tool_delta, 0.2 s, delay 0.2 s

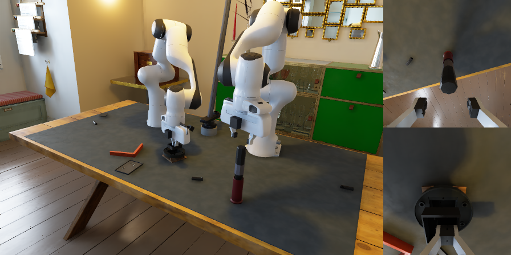R -67 558 1245, 0 100 0, 59 0 -81, 0. L 187 369 895, -1 100 0, 61 1 -79, 59. Camera 633, 1 35 94, 100 -3 0

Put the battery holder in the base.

R500500500 L501503503499500502497
